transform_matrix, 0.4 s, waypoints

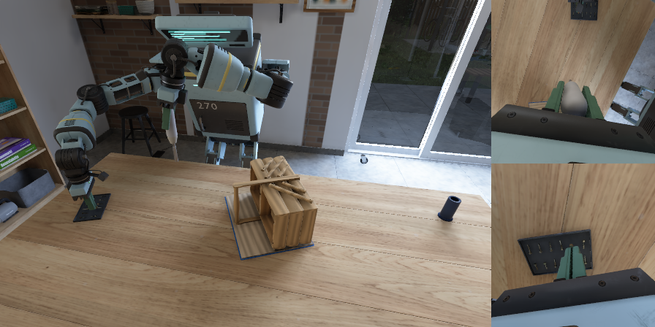R 601 -356 799, 0 1 -100, 90 45 0, 2. L 520 -31 1130, 4 -25 -97, -99 -16 0, 34. Base. Camera 1213 364 1468, -82 -18 -54, -21 98 0
right matrix: -0.446 0.895 -0.005 0.601 0.895 0.446 0.014 -0.356 0.015 0.002 -1.000 0.799; gripper: 0.002
left matrix: 0.160 -0.986 0.040 0.520 -0.953 -0.165 -0.255 -0.031 0.258 0.002 -0.966 1.130; gripper: 0.034
base: 0.000 0.000 0.000

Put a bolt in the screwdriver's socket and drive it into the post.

right matrix: -0.411 0.886 -0.214 0.582 0.775 0.464 0.430 -0.258 0.480 0.011 -0.877 0.860; gripper: 0.004
left matrix: 0.160 -0.987 0.036 0.520 -0.952 -0.164 -0.257 -0.031 0.260 0.006 -0.966 1.131; gripper: 0.024
